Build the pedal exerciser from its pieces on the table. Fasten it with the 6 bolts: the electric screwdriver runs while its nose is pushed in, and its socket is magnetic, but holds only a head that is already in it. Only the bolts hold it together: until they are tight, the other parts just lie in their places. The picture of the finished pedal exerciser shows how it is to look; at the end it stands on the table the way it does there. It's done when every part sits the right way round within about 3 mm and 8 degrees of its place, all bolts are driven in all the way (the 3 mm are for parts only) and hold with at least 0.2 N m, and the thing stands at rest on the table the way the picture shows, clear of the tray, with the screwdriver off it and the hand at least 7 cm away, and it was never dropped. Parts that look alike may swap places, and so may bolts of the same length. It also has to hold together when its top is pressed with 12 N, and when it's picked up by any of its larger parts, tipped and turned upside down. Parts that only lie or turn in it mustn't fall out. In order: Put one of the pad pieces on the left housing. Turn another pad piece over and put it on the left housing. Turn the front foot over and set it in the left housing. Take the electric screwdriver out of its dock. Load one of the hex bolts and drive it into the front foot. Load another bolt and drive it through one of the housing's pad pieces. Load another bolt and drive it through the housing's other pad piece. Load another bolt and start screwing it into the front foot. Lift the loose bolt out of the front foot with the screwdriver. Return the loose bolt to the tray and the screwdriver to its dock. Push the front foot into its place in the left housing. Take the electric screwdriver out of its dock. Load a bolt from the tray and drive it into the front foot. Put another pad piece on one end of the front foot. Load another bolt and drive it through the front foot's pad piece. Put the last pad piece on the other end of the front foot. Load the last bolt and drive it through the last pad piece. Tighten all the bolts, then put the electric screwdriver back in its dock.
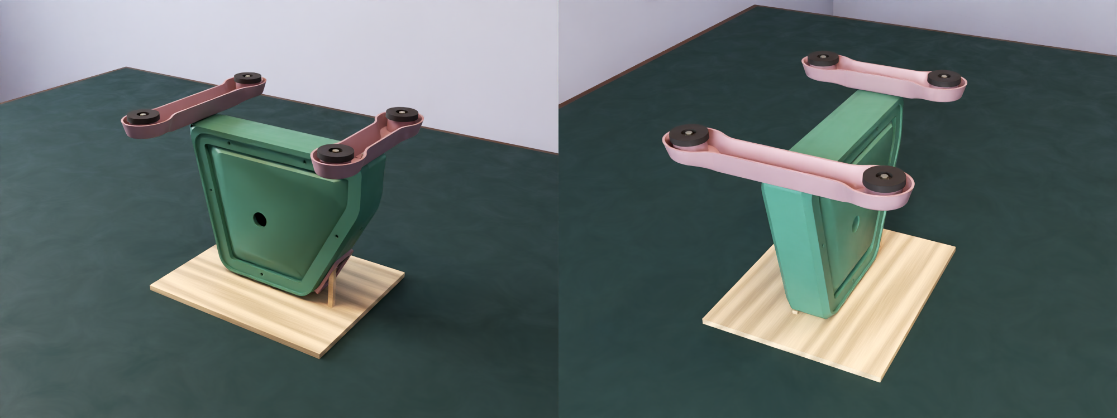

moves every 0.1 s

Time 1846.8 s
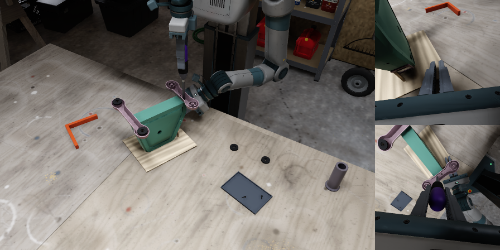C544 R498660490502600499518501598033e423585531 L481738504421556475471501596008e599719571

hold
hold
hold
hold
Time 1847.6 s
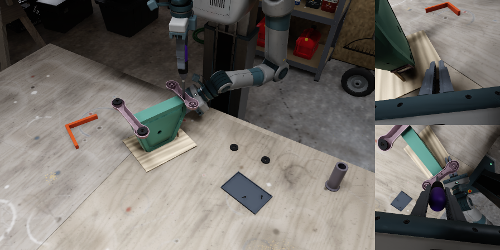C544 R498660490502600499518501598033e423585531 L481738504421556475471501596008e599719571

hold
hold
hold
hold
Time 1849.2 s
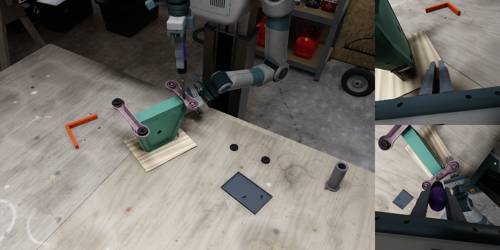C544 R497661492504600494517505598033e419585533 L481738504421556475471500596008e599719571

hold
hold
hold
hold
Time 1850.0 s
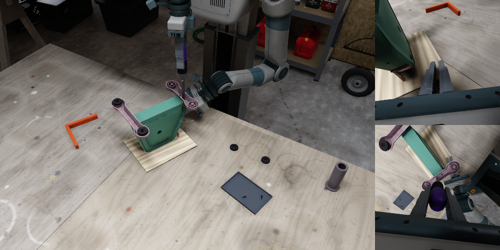C544 R497661491503600494519505598033e420584533 L481738504421556475471501596008e599719571

R502497494506500503500
R502497495506500503500
hold
hold
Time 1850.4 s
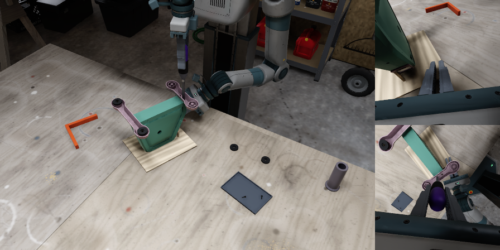C544 R498660490501600497519502598033e423583531 L481738504421556475471501596008e599719571

hold
hold
hold
hold
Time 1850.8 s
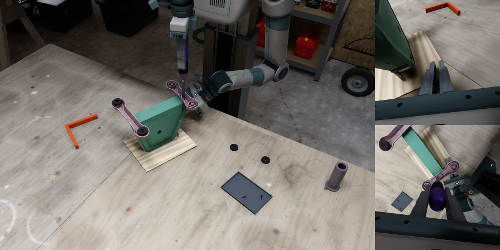C544 R498660490501600497519502598033e423583531 L481738504421556475471501596008e599719571

hold
hold
hold
hold
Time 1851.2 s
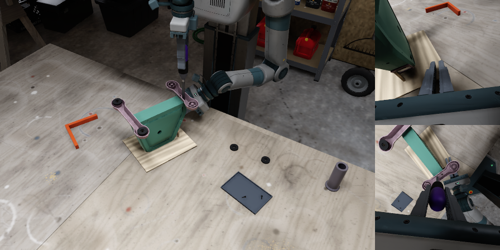C544 R498660490501600497519502598033e423583531 L481738504421556475471501596008e599719571

hold
hold
hold
hold
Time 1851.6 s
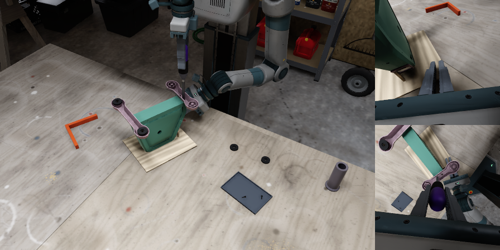C544 R498660490501600497519502598033e423583531 L481738504421556475471501596008e599719571

hold
hold
hold
hold
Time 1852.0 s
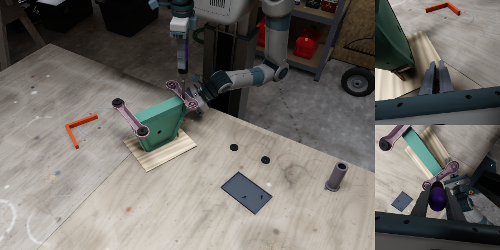C544 R498660490501600497519502598033e423583531 L481738504421556475471501596008e599719571

hold
hold
hold
hold
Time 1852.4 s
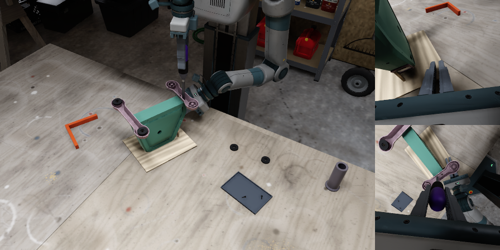C544 R498660490501600497519502598033e423583531 L481738504421556475471501596008e599719571

hold
hold
hold
hold
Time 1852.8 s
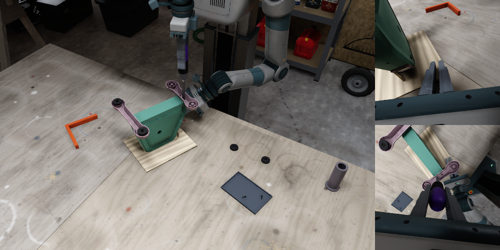C544 R498660490501600497519502598033e423583531 L481738504421556475471501596008e599719571

hold
hold
hold
hold
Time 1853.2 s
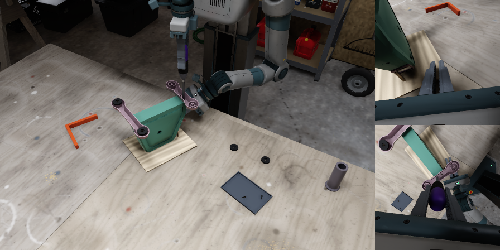C544 R498660490501600497519502598033e423583531 L481738504421556475471501596008e599719571

hold
hold
R500500499502500501500
R501500501500500504500
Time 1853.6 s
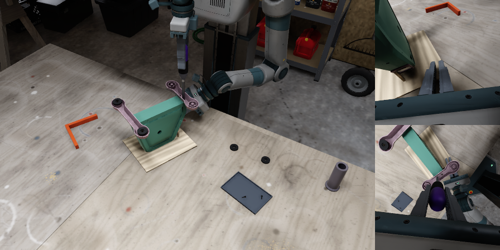C544 R498660490500600497518503598033e423583531 L481738504421556475471501596008e599719571

R502500502497500506500
R503500504
R503501504
R502503502
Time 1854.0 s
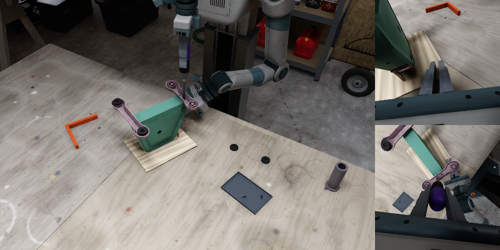C544 R499660491497600494518506598033e425581531 L481738504421556475471501596008e599719571

R501506500
R500509499
R500510499
R499509499
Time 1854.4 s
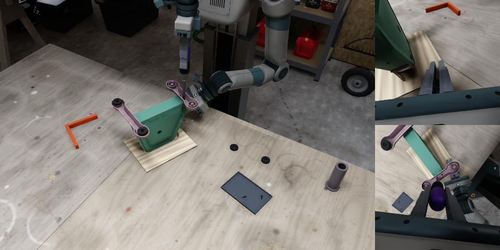C544 R500661491497600494517507598033e426582530 L481738504421556475471501596008e599719571

hold
hold
hold
hold
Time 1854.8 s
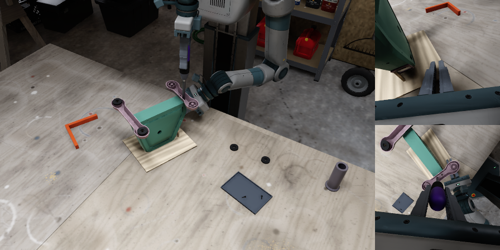C544 R500661491497600494518507598033e426582530 L481738504421556475470501596008e599719571

hold
R498503498502500500500
R497499496504500499500
R495497495505500497500
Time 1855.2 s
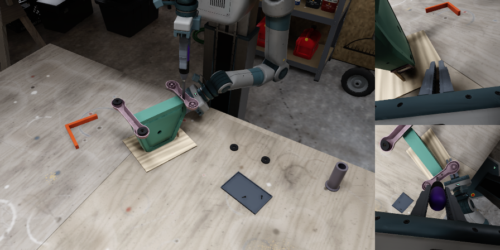C544 R499660491497600495518505598033e425582530 L481738504421556475471501596008e599719571

R495496494506500497500
R496498495
hold
hold
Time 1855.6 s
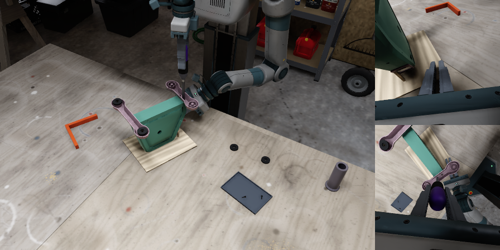C544 R498660490500600498518502598033e424583531 L481738504421556475471501596008e599719571

hold
hold
hold
hold
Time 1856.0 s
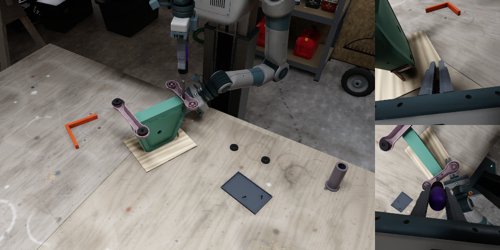C544 R498660490500600498518502598033e424583531 L481738504421556475471501596008e599719571

hold
hold
hold
hold
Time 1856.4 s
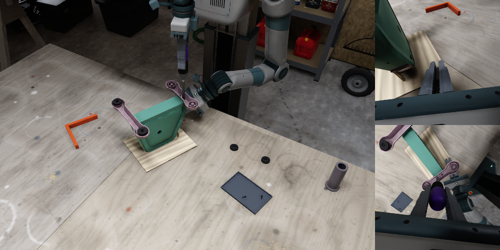C544 R498660490500600498518502598033e424584531 L481738504421556475471501596008e599719571

hold
hold
hold
hold
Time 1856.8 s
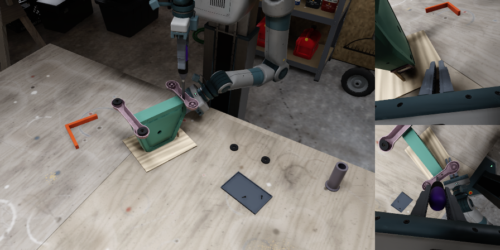C544 R498660490500600498518502598033e424584531 L481738504421556475471501596008e599719571

hold
hold
hold
hold
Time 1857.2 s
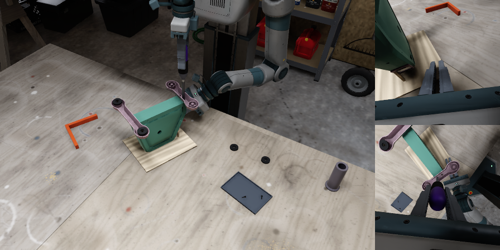C544 R498660490500600498518502598033e424584531 L481738504421556475471501596008e599719571

hold
hold
hold
hold
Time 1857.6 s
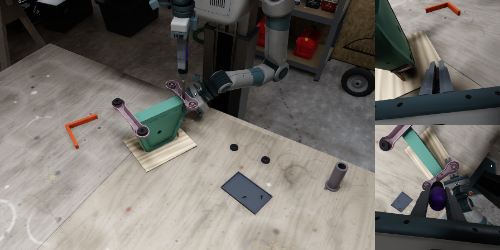C544 R498660490500600498518502598033e424584531 L481738504421556475471501596008e599719571

hold
hold
hold
hold
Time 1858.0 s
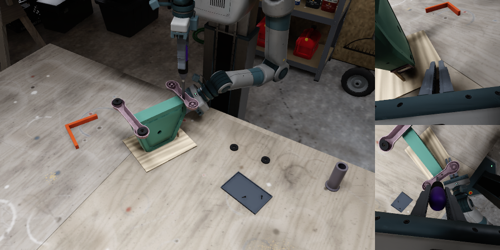C544 R498660490500600498518502598033e424584531 L481738504421556475471501596008e599719571

hold
R500500500500500502500
R501500501497500504500
R503500503497500505500
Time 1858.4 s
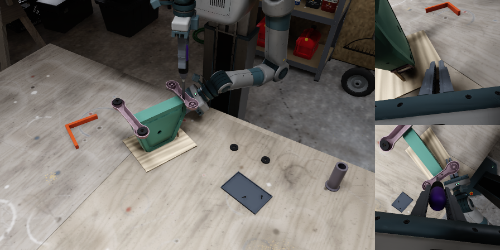C544 R499660491499600496518504598033e424583531 L481738504421556475471501596008e599719571

R504500503
R503503502
R501506501
R500508501
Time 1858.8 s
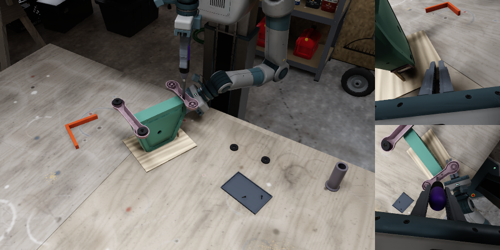C544 R500660491496600494518507598033e426581530 L481738504421556475471501596008e599719571

R500509500
hold
hold
hold
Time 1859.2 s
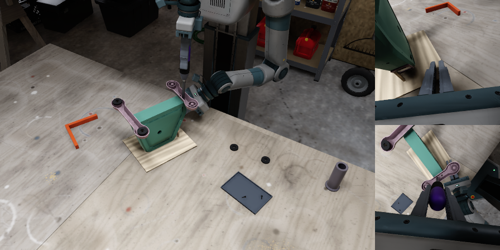C544 R500661491494600494517507598032e427581529 L481738504421556475471501596008e599719571

R499506500
hold
hold
R497502499502501498500
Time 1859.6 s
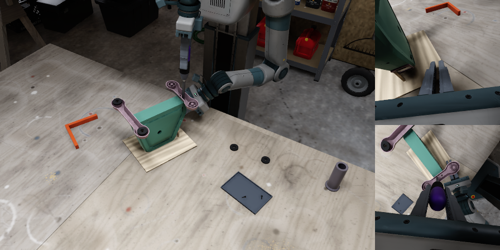C544 R500661491494600494518507598032e427581529 L481738504421556475471501596008e599719571

R496498498503500496500
R495496496505500495500
R494497495505500494500
hold
